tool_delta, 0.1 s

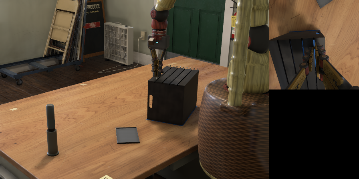R 114 541 1730, 0 100 0, -91 0 41, 5. Base. Camera 778, 0 34 94, 100 -1 0

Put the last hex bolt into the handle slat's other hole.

R488501489500500496495 B500500500
